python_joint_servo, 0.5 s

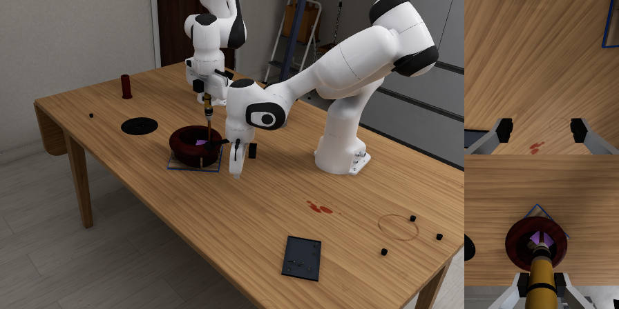R joints 28 1 22 134 2 46 48, 383 19 227, -3 0 -100, 0 100 0, 29. L joints -78 44 81 148 -67 49 -172, 467 276 114, 0 0 -100, -76 -66 0, 71. Camera 1236 1090 859, -57 -63 -53, -75 66 3
right.servo_j([0.481, 0.010, 0.377, 2.346, 0.037, 0.811, 0.833])
right.gripper.move(0.029)
left.servo_j([-1.361, 0.773, 1.417, 2.575, -1.169, 0.850, -3.000])
left.gripper.move(0.071)

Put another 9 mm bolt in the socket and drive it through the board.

right.servo_j([0.484, 0.002, 0.380, 2.355, 0.041, 0.809, 0.835])
right.gripper.move(0.000)
left.servo_j([-1.362, 0.773, 1.417, 2.575, -1.169, 0.849, -3.001])
